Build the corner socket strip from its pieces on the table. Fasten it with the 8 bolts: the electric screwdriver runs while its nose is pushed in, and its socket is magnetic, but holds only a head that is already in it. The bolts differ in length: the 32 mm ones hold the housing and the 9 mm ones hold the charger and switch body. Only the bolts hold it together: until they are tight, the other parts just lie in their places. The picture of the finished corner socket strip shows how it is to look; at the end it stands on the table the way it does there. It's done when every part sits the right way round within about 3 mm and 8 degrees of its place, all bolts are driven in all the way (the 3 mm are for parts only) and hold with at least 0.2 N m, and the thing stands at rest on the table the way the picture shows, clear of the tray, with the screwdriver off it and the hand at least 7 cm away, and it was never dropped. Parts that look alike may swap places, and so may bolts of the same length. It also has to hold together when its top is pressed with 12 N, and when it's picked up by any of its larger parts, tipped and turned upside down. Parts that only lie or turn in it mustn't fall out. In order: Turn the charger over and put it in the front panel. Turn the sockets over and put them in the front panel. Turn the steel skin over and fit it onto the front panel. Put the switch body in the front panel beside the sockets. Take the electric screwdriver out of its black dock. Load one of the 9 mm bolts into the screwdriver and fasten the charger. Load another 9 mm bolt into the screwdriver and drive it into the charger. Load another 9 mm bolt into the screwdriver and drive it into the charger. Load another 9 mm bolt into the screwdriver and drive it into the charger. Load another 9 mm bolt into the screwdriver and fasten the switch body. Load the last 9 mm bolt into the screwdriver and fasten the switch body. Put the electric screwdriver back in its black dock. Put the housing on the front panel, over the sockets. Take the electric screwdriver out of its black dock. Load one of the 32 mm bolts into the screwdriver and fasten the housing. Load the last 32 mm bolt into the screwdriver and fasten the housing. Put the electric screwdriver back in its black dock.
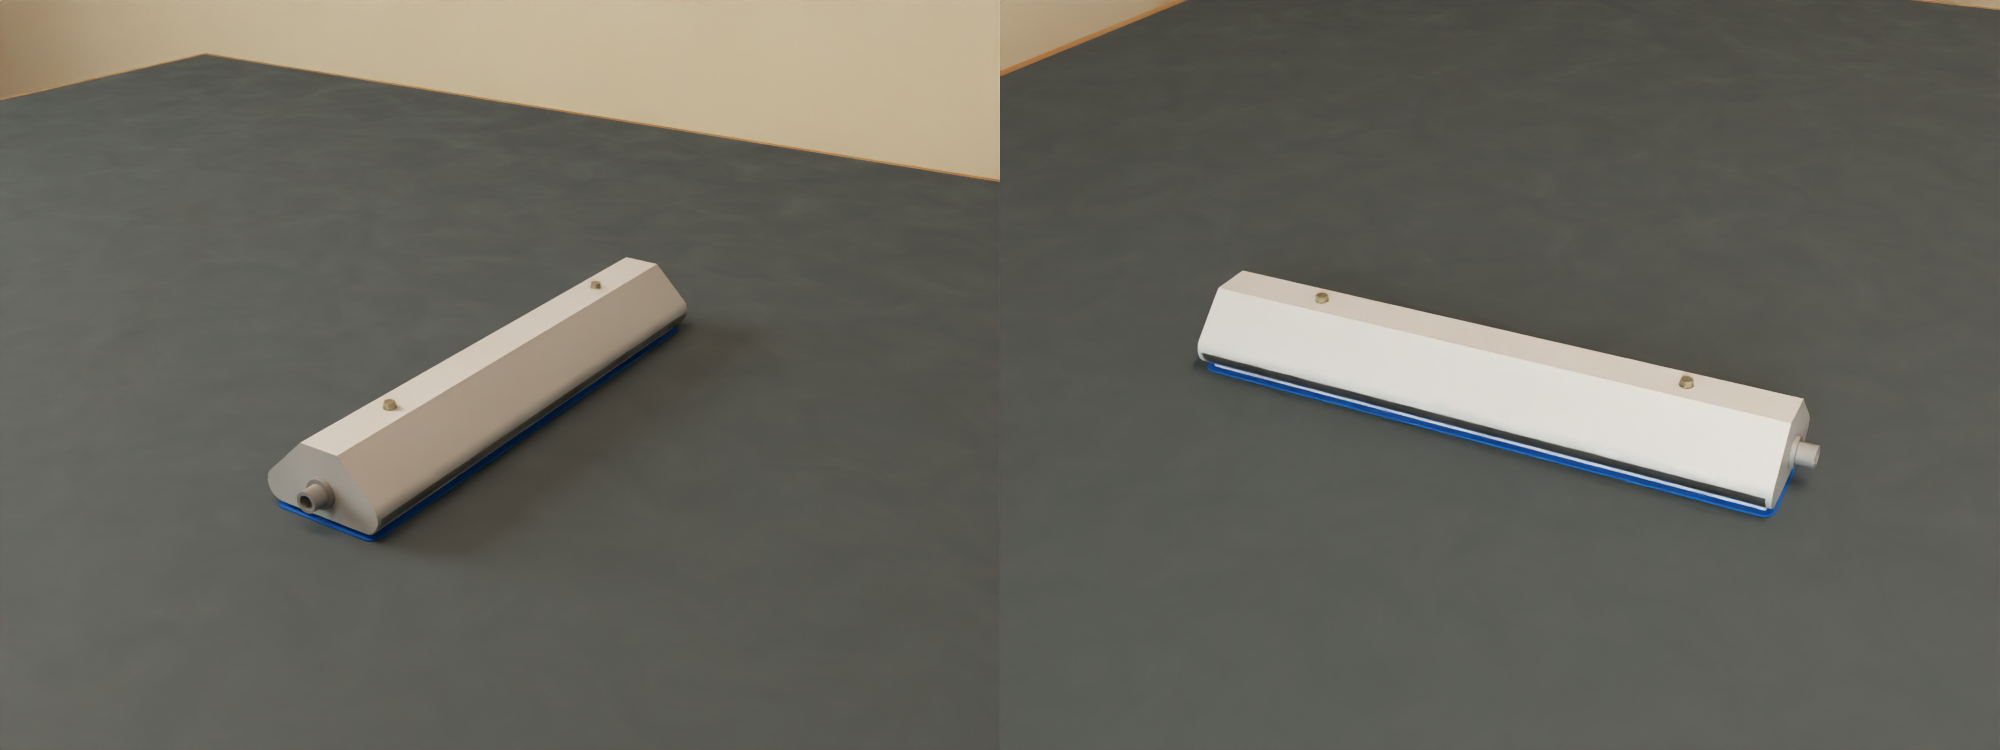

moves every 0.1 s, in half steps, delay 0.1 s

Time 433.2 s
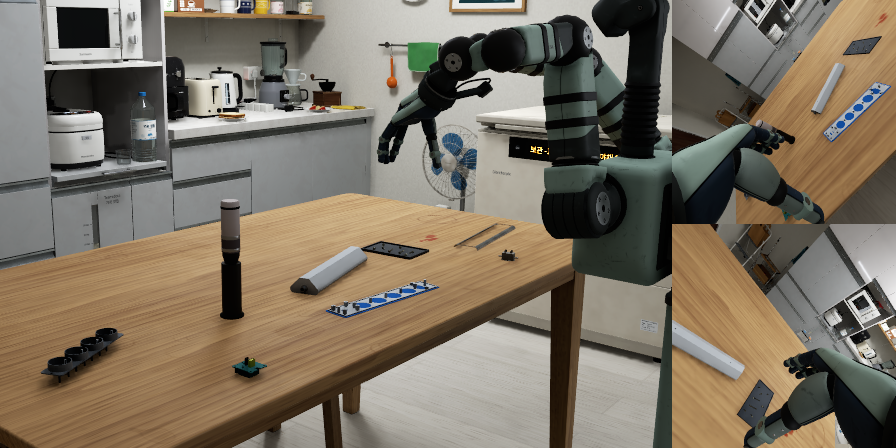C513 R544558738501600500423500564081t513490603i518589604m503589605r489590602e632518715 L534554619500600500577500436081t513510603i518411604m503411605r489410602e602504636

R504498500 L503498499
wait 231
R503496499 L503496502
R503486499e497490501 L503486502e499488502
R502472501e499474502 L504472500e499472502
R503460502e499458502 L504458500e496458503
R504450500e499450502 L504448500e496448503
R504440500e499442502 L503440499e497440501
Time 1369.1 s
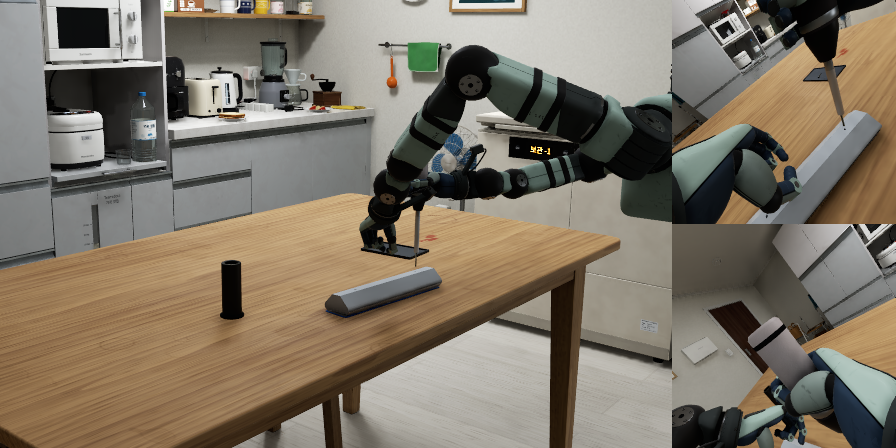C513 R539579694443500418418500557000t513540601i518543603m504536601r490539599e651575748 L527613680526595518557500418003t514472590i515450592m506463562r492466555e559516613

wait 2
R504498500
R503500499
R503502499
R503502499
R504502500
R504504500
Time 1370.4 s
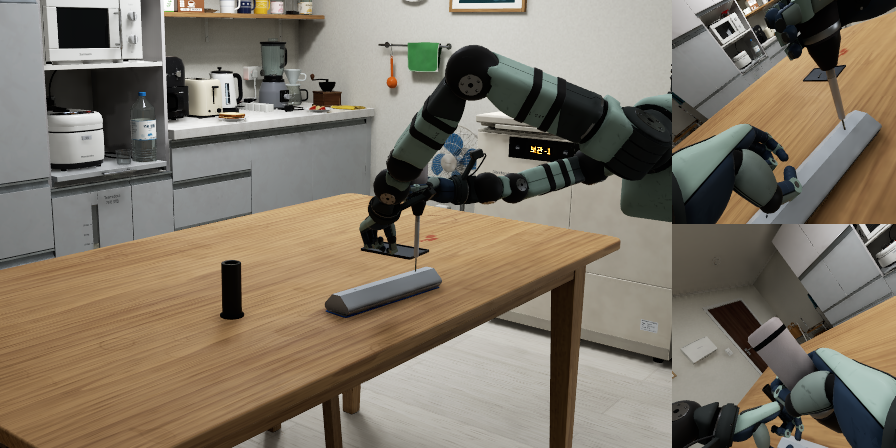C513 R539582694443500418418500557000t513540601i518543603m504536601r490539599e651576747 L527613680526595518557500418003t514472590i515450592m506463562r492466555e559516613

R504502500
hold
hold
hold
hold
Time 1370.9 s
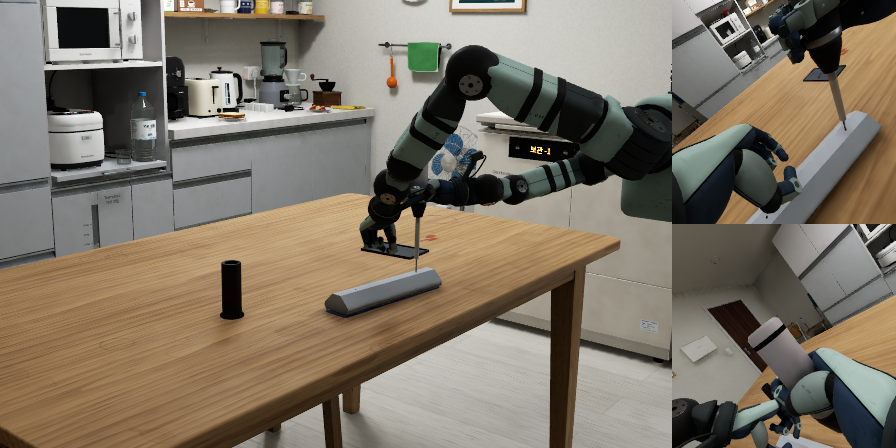C513 R539583694443500418418500557000t513540601i518543603m504536601r490539599e651577747 L527613680526595518557500418003t514472590i515450592m506463562r492466555e559516613

Re475442511
hold
R503498504
R504510500
R504508500
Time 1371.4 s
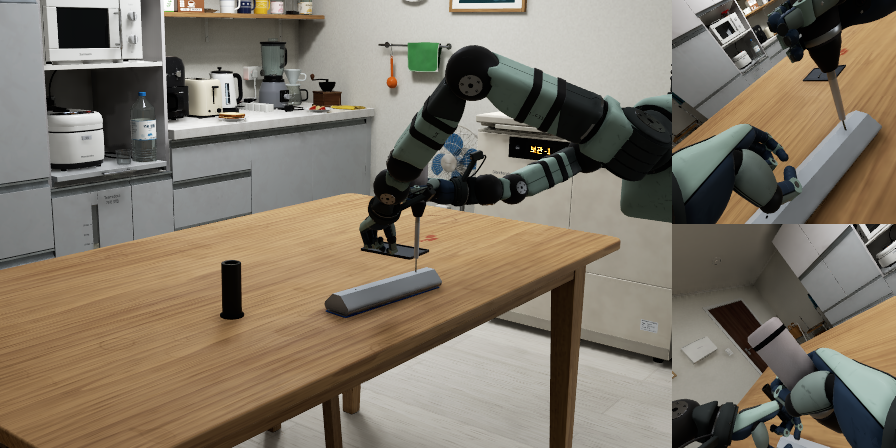C513 R539583694443500418418500557000t513540601i518543603m504536601r490539599e649570748 L527613680526595518557500418003t514472590i515450592m506463562r492466555e559516613

R504508500
R504508500
R503508499
R503506499
R504506500
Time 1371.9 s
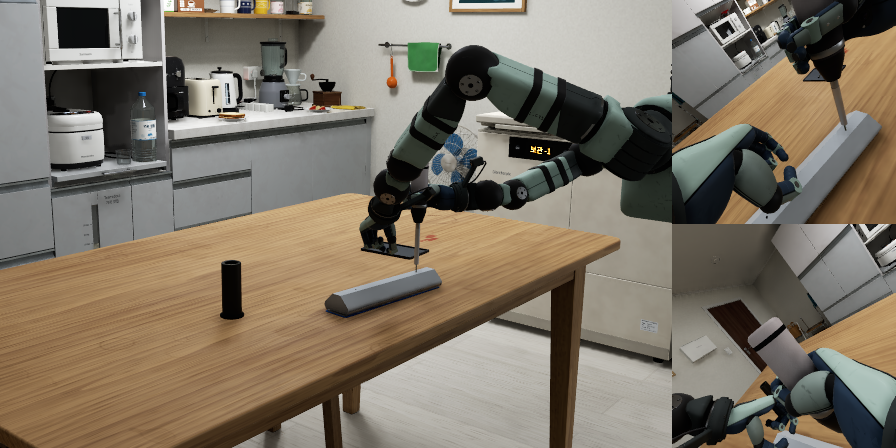C513 R539586694443500418418500557000t513540601i518543603m504536601r490539599e649571747 L527613680526595518557500418003t514472590i515450592m506463562r492466555e559516613

R504502500
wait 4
R503498499
hold
R504500500
hold
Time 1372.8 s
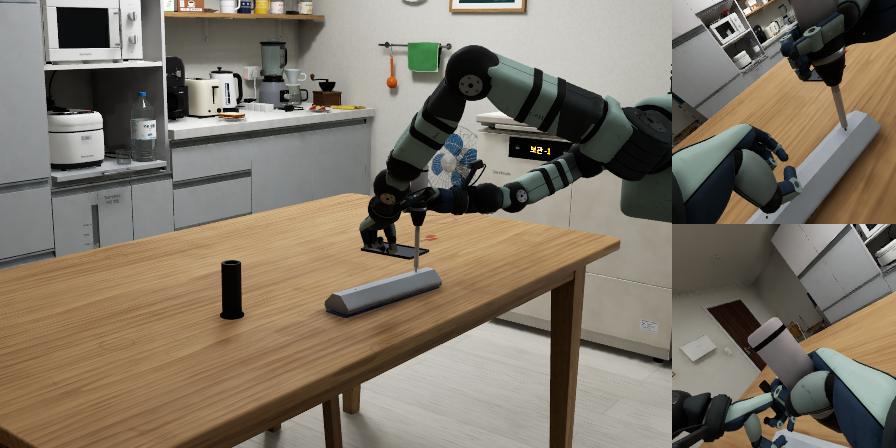C513 R539588694443500418418500557000t513540601i518543603m504536601r490539599e648572747 L527613680526595518557500418003t514472590i515450592m506463562r492466555e559516613

R504500500
hold
R503500499
hold
hold
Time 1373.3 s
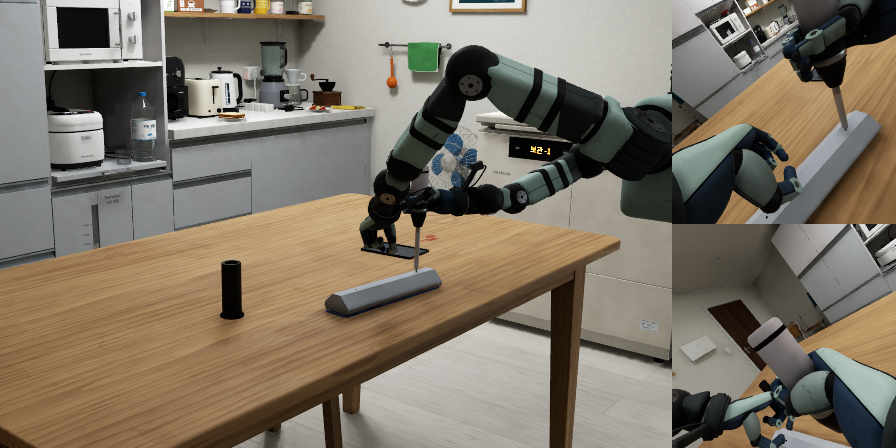C513 R539588694443500418418499557000t513540601i518543603m504536601r490539599e649573747 L527613680526595518557500418003t514472590i515450592m506463562r492466555e559516613

hold
hold
Re486474501
hold
R502498501
hold
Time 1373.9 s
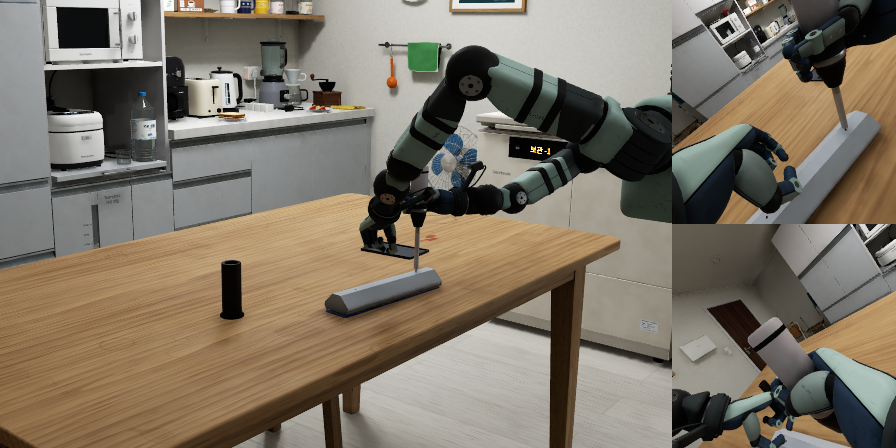C513 R539588694443500418418499557000t513540601i518543603m504536601r490539599e647569747 L527613680526595518557500418003t514472590i515450592m506463562r492466555e559516613

R504500500
R504502500
hold
hold
R503502499
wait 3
Re489484496
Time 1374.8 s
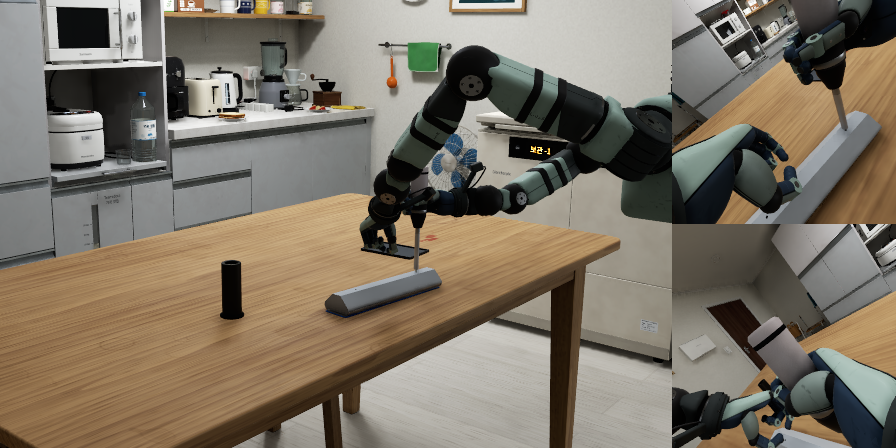C513 R539589694443501418418499557000t513540601i518543603m504536601r490539599e647570747 L527613680526595518557500418003t514472590i515450592m506463562r492466555e559516613

hold
hold
hold
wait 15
R504504500
hold
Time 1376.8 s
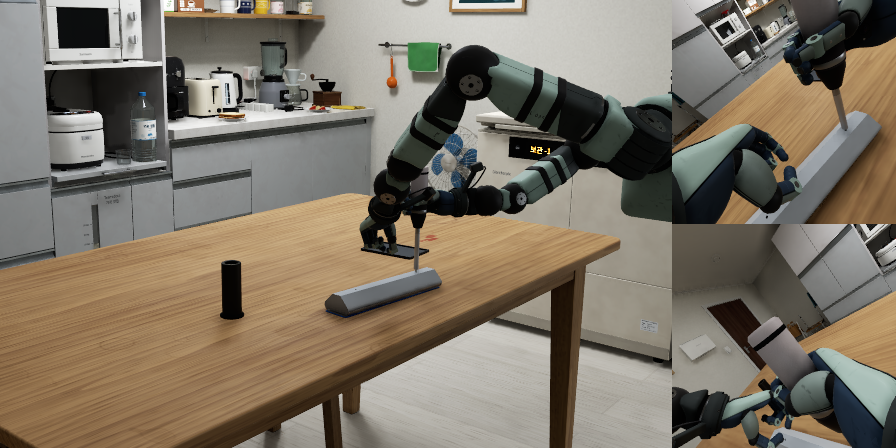C513 R539589694443501418418499557000t513540601i518543603m504536601r490539599e646567747 L527613680526595518557500418003t514472590i515450592m506463562r492466555e559516613

R503506502
hold
R503506499
R503506499
hold
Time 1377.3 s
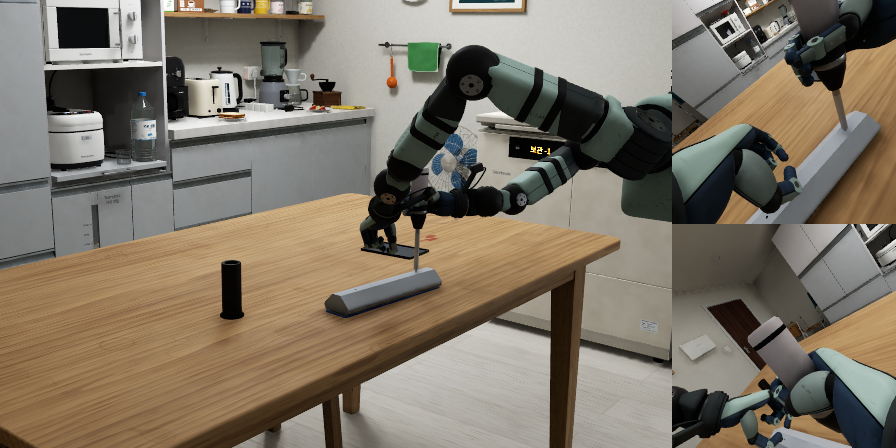C513 R539589694443501418418499557000t513540601i518543603m504536601r490539599e646567746 L527613680526595518557500418003t514472590i515450592m506463562r492466555e559516613

R503506502
hold
R503508502
hold
hold
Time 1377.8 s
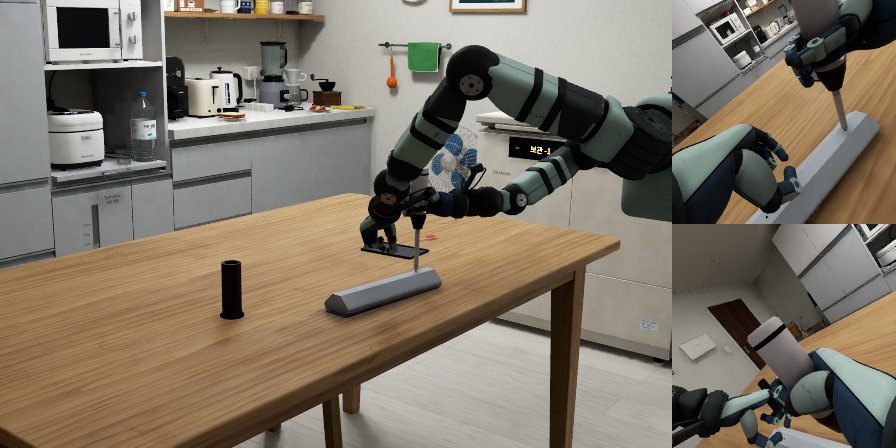C513 R539590694443501418418499557000t513540601i518543603m504536601r490539599e646568746 L527613680526595518557500418003t514472590i515450592m506463562r492466555e559516613

hold
hold
hold
hold
hold
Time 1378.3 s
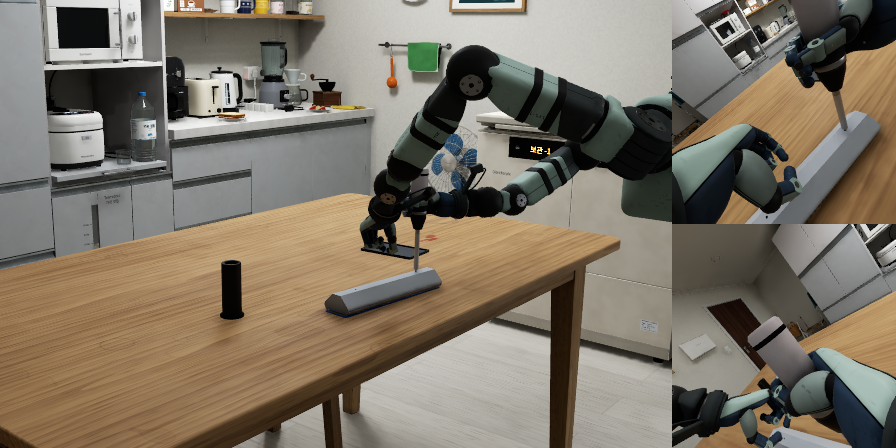C513 R539590694443501418418499557000t513540601i518543603m504536601r490539599e646568746 L527613680526595518557500418003t514472590i515450592m506463562r492466555e559516613

hold
R503508502
hold
hold
hold
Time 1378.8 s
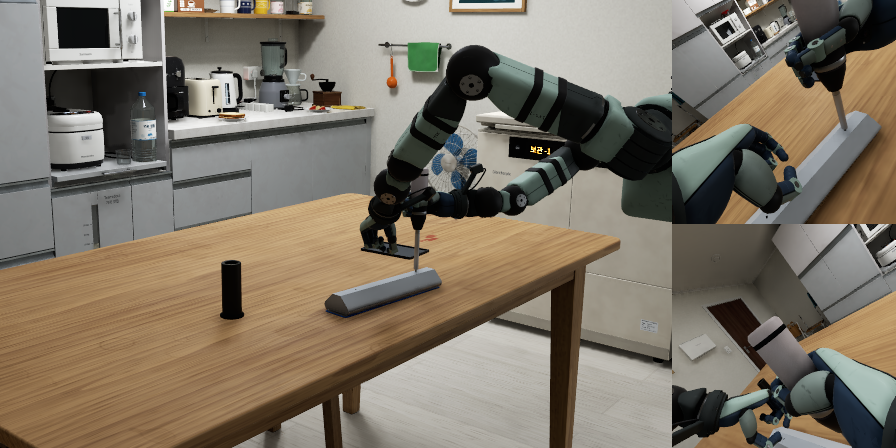C513 R539590694443501418418499557000t513540601i518543603m504536601r490539599e646568746 L527613680526595518557500418003t514472590i515450592m506463562r492466555e559516613

hold
hold
hold
hold
hold
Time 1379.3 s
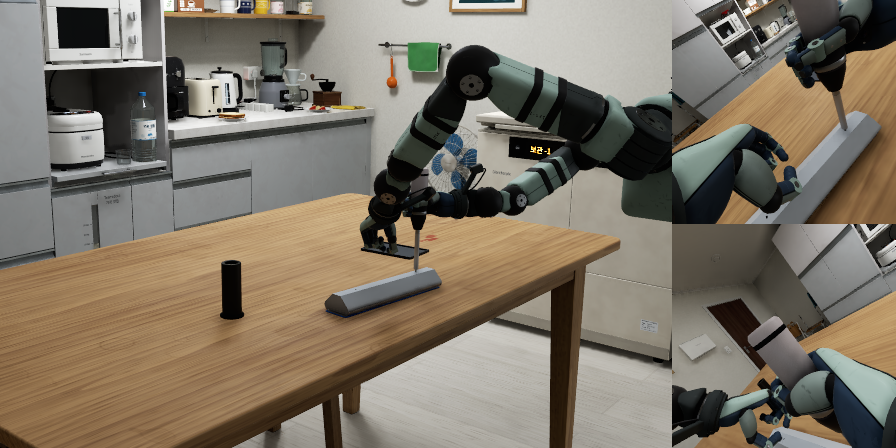C513 R539590694443501418418499557000t513540601i518543603m504536601r490539599e646568746 L527613680526595518557500418003t514472590i515450592m506463562r492466555e559516613

R503508499
hold
hold
hold
hold
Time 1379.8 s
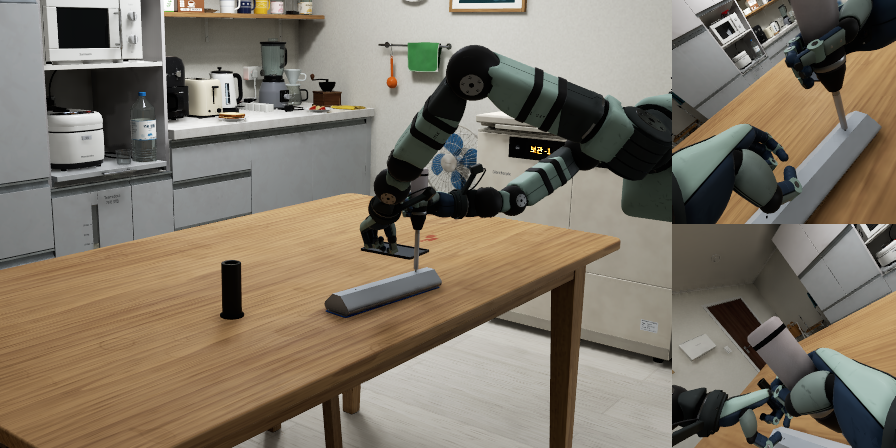C513 R539590694443501418418499557000t513540601i518543603m504536601r490539599e645568746 L527613680526595518557500418003t514472590i515450592m506463562r492466555e559516613

hold
hold
hold
R503506502
hold
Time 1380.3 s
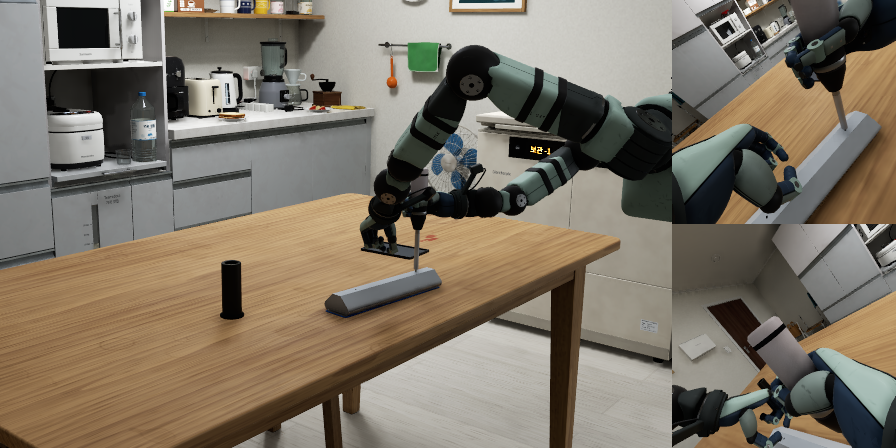C513 R539590694443501418418499557000t513540601i518543603m504536601r490539599e645568746 L527613680526595518557500418003t514472590i515450592m506463562r492466555e559516613

hold
hold
hold
Re449424476
R504506500
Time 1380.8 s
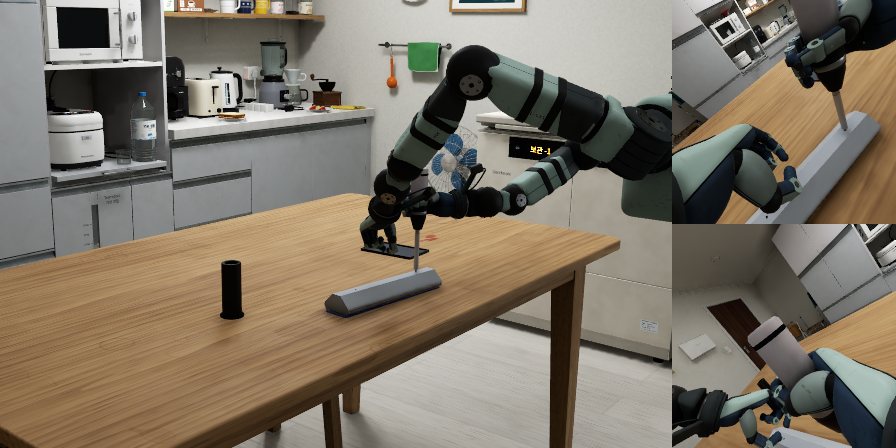C513 R539590694443501418418499557000t513540601i518543603m504536601r490539599e645568746 L527613680526595518557500418003t514472590i515450592m506463562r492466555e559516613

R504498505
R503494504
R503492502
R504492500
R504492500
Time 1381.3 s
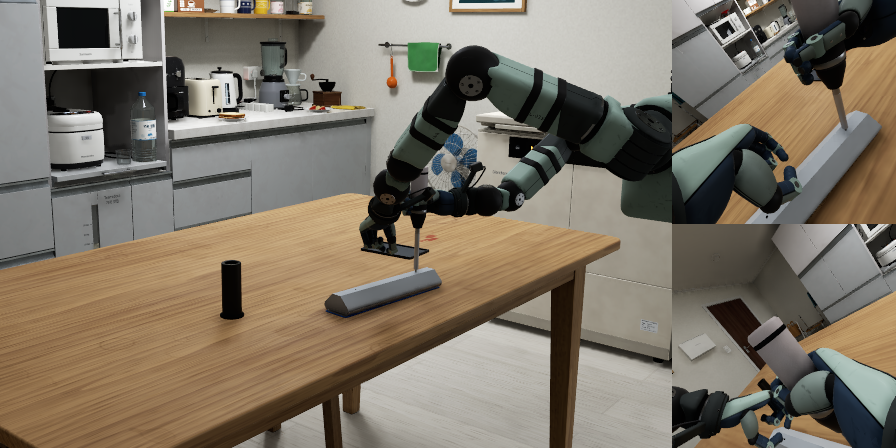C513 R539589694443501418418499557000t513540601i518543603m504536601r490539599e640556744 L527613680526595518557500418003t514472590i515450592m506463562r492466555e559516613

R503490499
R504490497
R506492497
R509494496
R509496496
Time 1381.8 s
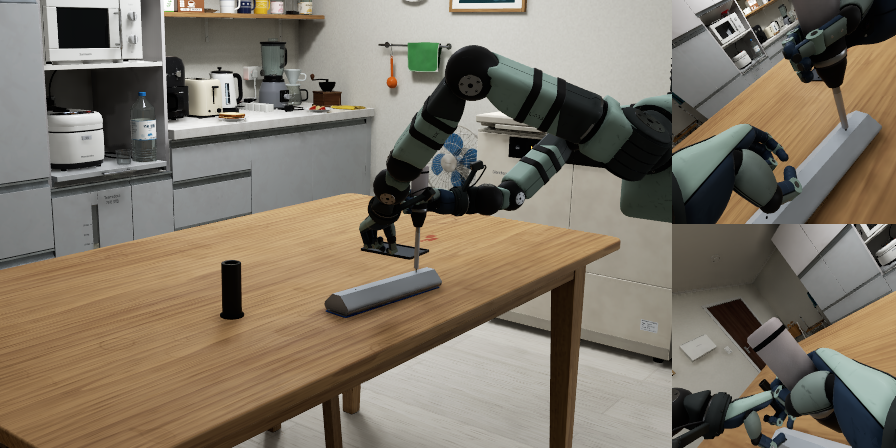C513 R539588694443500418418500557000t513540601i518543603m504536600r490539599e640555744 L527613680526595518557500418003t514472590i515450592m506463562r492466555e559516613

R506498497
Ri498476484
R503500499
R503502499
hold
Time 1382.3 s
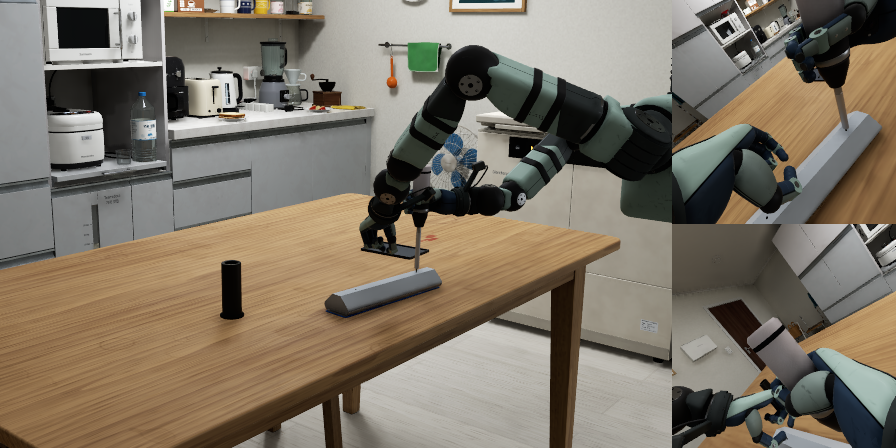C513 R540588693443500418418499557000t513540601i518543603m504536600r490539599e640556744 L527613680526595518557500418003t514472590i515450592m506463562r492466555e559516613

R504500500
hold
hold
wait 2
Re485482487
hold
